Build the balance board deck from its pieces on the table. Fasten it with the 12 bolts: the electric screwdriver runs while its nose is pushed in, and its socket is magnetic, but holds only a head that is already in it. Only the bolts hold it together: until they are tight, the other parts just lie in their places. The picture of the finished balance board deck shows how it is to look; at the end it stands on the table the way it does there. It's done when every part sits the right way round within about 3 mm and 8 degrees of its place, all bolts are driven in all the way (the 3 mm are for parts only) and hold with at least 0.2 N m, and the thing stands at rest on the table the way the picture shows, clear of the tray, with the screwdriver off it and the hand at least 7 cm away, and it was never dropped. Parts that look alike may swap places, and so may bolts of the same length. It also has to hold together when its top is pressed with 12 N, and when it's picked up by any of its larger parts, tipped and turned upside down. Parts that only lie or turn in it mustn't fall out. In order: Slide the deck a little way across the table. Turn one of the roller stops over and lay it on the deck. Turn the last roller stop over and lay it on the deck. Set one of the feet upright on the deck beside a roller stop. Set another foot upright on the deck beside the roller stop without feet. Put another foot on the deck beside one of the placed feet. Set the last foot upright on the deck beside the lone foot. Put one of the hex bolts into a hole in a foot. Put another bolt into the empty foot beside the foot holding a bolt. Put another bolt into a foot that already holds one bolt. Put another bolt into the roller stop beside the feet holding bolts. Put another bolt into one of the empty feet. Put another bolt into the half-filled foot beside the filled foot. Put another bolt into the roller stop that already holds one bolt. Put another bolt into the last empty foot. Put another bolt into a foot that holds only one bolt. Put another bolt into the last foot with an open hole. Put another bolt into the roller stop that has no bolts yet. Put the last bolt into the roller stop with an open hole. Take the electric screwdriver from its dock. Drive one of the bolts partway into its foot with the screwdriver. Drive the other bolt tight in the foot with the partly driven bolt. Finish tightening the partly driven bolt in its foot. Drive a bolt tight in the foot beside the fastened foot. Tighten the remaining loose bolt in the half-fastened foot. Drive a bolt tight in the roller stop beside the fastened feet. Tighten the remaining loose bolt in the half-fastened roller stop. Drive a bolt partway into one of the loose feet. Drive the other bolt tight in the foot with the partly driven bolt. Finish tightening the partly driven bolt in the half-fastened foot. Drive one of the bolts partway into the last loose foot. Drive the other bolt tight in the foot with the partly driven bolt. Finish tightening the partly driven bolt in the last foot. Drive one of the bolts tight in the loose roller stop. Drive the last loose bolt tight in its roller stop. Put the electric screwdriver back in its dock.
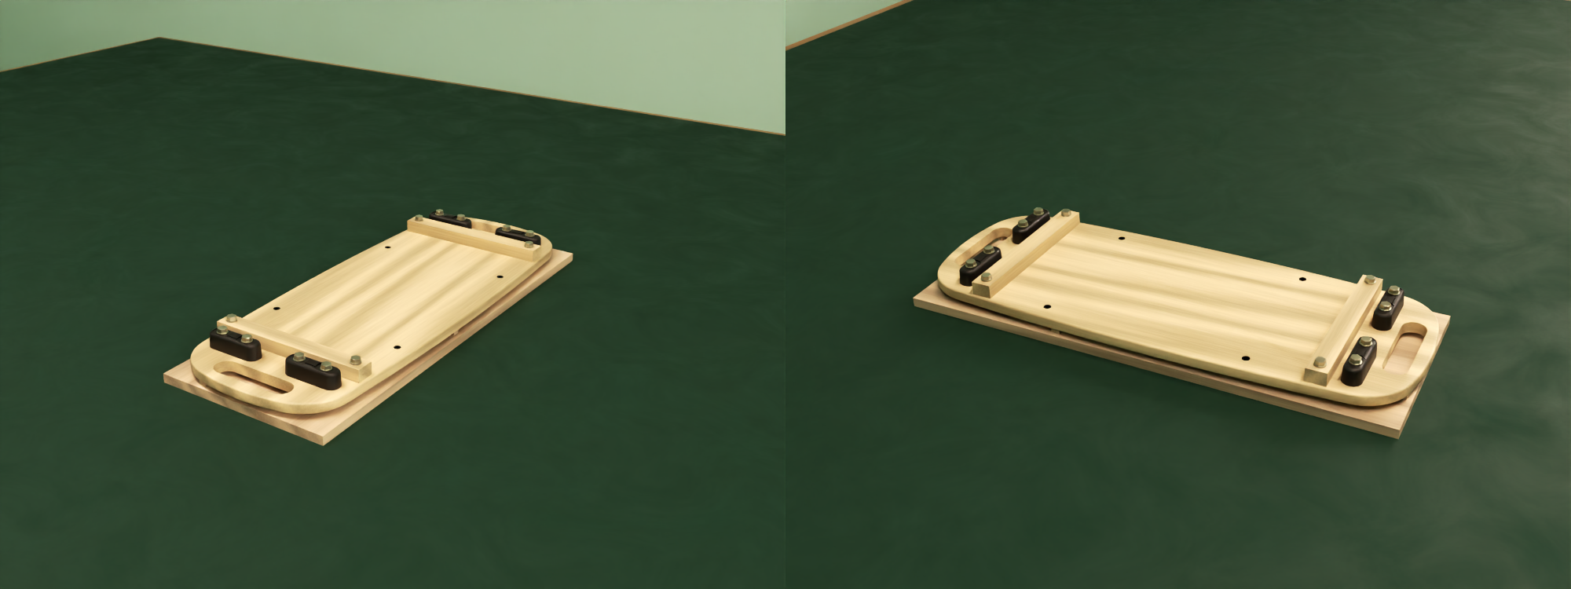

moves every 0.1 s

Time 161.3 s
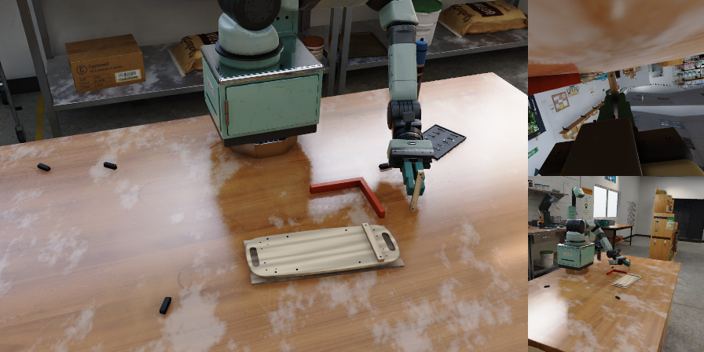C537 R586678479495527404600500495012e580601589

R493482490506501502500
R488479484509501503500
R483479476513501505500
R479481473515501505500e504473481
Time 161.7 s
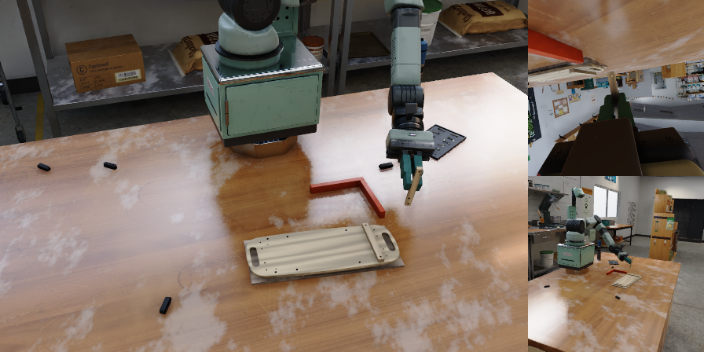C537 R582671473493537408600505494012e581591586

R476484472516501505500e505469471
R474486473516501505500
R473490473517501505500
R473491472518501504500
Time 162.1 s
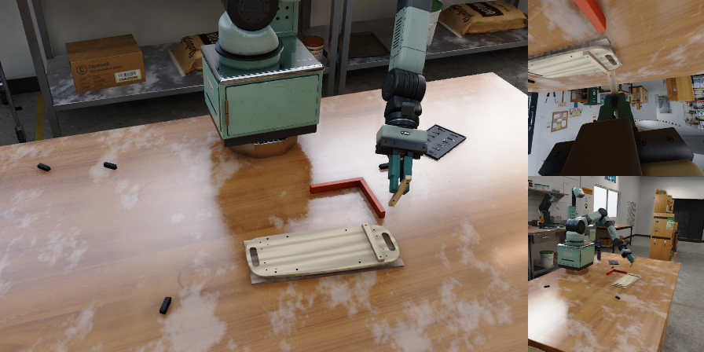C537 R571665462488557419599514495012e582575568

R472492473519500503500
R471493476520500503500
R470495479520499502500
R469497481520499502500
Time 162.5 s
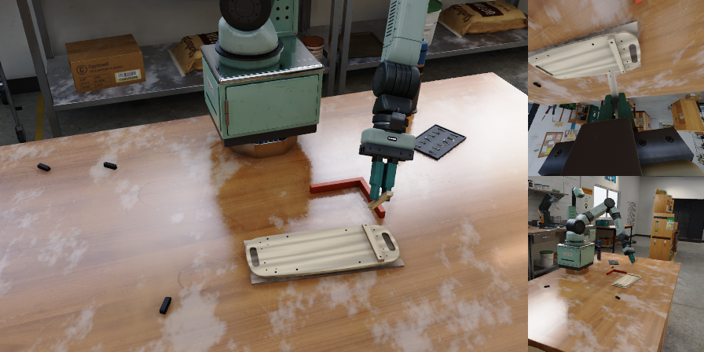C537 R558662452485579440598518500012e573553539

R469499482519499501500
R468501485520500500500
R466504487520500499500
R465506489520499499500e465491452
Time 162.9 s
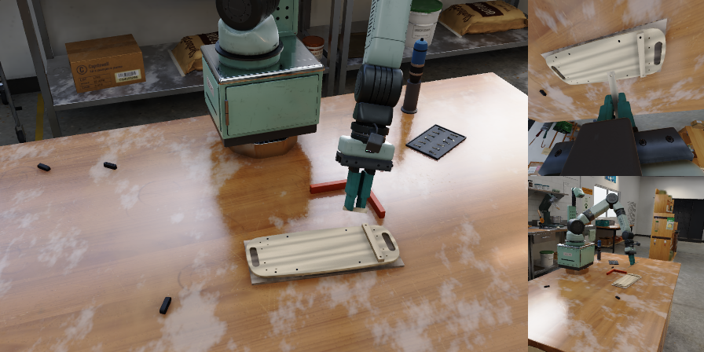C537 R544663446486592464598518506012e560545519

R464510492520499499500
R463513496520499498500
R461516497520499498500
R461517498519499497500e475515461
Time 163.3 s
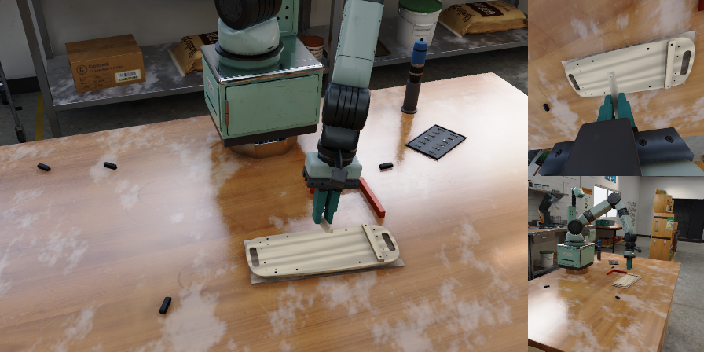C537 R529669444488599491598513512012e546546501

R460519499519499497500
R459520500519499496500
R464521500517500496500
R467522500514500497500
